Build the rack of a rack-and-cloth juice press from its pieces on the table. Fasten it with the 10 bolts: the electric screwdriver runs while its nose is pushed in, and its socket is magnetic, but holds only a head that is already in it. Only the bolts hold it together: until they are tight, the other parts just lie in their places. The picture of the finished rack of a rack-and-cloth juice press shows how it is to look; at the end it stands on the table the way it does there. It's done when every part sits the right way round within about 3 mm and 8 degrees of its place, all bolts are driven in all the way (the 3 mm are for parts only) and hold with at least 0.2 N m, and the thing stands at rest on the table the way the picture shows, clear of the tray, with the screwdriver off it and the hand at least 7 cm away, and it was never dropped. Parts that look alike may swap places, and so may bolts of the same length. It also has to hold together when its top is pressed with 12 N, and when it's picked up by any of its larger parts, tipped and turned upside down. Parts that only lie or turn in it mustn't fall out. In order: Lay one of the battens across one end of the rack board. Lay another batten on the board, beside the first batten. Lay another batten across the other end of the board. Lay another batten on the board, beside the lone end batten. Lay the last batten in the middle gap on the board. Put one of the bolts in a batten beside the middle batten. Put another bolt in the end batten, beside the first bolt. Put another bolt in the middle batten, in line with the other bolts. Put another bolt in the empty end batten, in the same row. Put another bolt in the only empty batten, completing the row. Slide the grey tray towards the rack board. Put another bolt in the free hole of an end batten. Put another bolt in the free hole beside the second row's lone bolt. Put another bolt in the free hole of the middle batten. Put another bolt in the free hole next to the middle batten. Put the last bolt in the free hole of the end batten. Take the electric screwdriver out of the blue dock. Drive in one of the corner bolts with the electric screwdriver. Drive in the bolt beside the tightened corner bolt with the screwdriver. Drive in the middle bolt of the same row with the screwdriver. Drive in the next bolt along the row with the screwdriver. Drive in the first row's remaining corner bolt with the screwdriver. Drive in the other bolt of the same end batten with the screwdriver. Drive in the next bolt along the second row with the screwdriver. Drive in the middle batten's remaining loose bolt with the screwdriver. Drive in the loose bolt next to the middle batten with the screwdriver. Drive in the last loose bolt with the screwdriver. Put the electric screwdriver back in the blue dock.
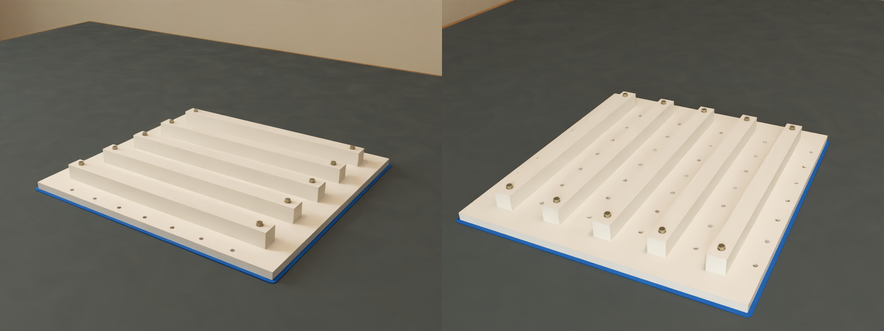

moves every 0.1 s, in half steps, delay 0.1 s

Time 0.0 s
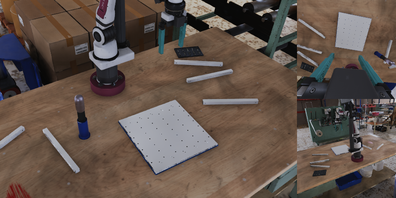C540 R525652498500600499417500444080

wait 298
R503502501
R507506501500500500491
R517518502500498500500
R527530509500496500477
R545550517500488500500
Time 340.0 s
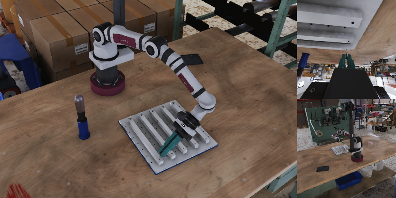C540 R518728437437565459552497415006

R498508501
R498508501
R500510500
R500510500
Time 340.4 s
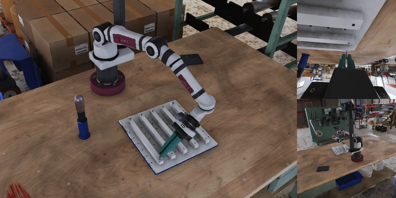C540 R518729437437565459552497415006

R500510500
R500510500
R500510500
hold
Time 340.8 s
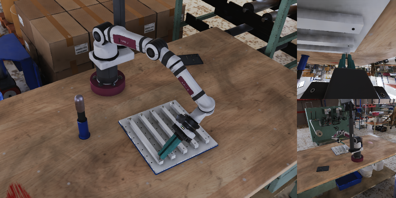C540 R518731437437565459552497415006

R500502500502500499514
R500500500502500499507
R500500500500500500500
hold
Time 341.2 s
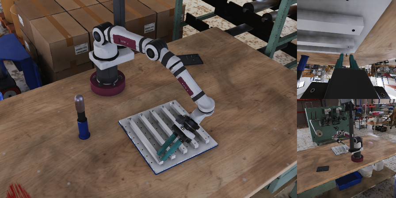C540 R518732437437566459552497415020

hold
hold
hold
hold
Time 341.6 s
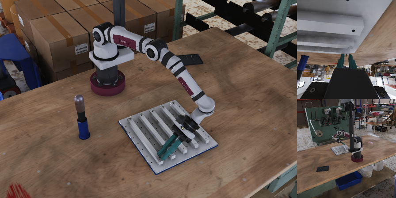C540 R518732437437566459552497415013

hold
hold
hold
hold
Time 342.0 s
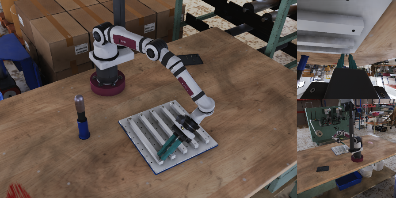C540 R518732437437566459552497415013

hold
hold
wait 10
R500494500
R500484500
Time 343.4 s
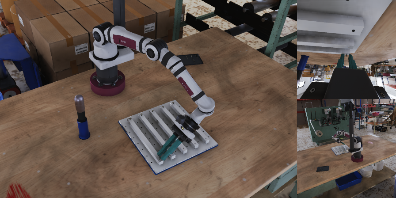C540 R518732437437566459552497415013

R502472508500498500500
R507462521501496502500
R510460549506492508500
R511468578511486512503
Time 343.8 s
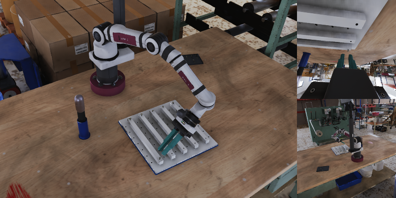C540 R519726440437565458554498416013

R514480596515484515500
R519488603515484517500
R522494603515484517496
R525496604513482516500
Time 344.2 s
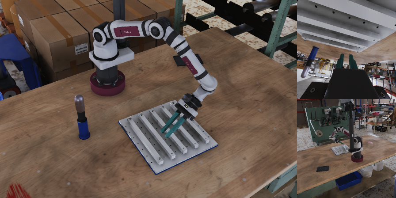C540 R522722459436563456564511424016

R526494606512482514500
R526490606510480515500
R526490606509480513500
R523494605506478512500
